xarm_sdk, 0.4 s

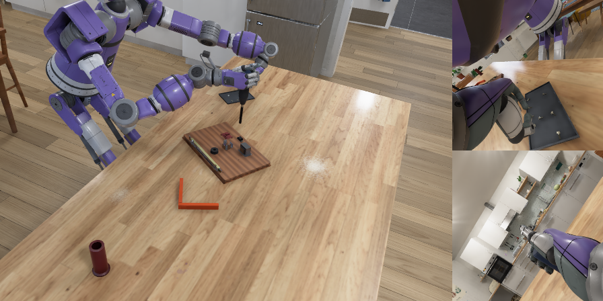R 668 55 1075, 53 84 8, 84 -54 2, 0, tips 67 94 80, 22 42 81, 5 40 79, -11 37 76. L 522 352 801, -4 -6 -100, 48 88 -7, 2, tips 18 -35 107, 18 -59 108, 6 -43 74, -10 -40 66. Base. Camera 1054 -1205 1717, -28 74 -62, 91 41 8
right.set_servo_cartesian([668.4, 55.3, 1075.4, 15.5, -85.1, -138.0])
right.set_gripper_position(0)
right.move_thumb(67.1, 94.2, 80.0)
right.move_index(21.8, 42.4, 80.9)
right.move_middle(4.5, 39.9, 78.6)
right.move_ring(-11.0, 37.3, 76.2)
left.set_servo_cartesian([521.6, 351.7, 801.0, -175.9, -0.1, 151.5])
left.set_gripper_position(15)
left.move_thumb(17.6, -34.6, 106.7)
left.move_index(18.2, -59.4, 108.0)
left.move_middle(6.5, -43.1, 74.2)
left.move_ring(-9.9, -40.4, 66.2)
base.move(0.0, 0.0, 0.0)

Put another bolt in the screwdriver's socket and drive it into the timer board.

right.set_servo_cartesian([668.2, 55.4, 1076.0, 17.2, -85.4, -139.7])
right.move_thumb(64.2, 95.3, 80.1)
right.move_index(22.3, 42.5, 75.0)
right.move_middle(4.7, 41.4, 73.5)
right.move_ring(-11.0, 37.5, 72.2)
left.set_servo_cartesian([515.9, 355.4, 784.2, -175.9, -0.1, 151.2])
left.set_gripper_position(16)
left.move_index(18.6, -59.2, 107.6)
left.move_middle(6.4, -43.2, 74.4)
left.move_ring(-9.9, -40.4, 66.3)
base.move(-0.1, -0.1, 0.0)
